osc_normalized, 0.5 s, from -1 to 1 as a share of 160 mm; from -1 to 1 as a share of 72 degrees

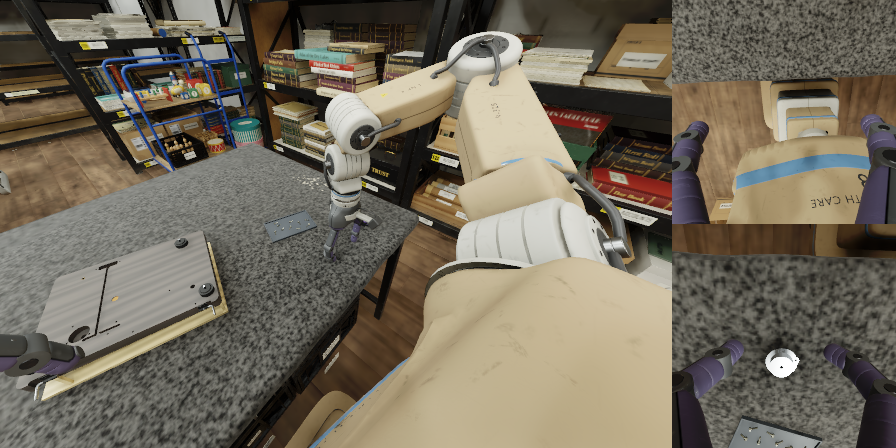R 318 -374 829, 0 0 -100, 0 100 0, 69, tips 0 -43 146, 0 42 147. L 268 91 1085, 0 0 -100, 0 -100 0, 126, tips 0 75 146, 0 -74 147. Base. Head -50 42. Camera 87 -66 1255, 48 -57 -67, -77 -64 0

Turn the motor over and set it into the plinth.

[0.262, -0.004, -0.046, 0.003, -0.003, -0.274, 0.36, 0.000, 0.095, -0.005, 0.000, -0.101, -0.006, 0.003, 0.002, -0.001, 0.000, 0.000, 0.000, -1.00, 0.000, 0.000, 0.000, 0.000, 0.000, 0.000, 0.000, 0.000, 0.000, 0.000, 0.000]
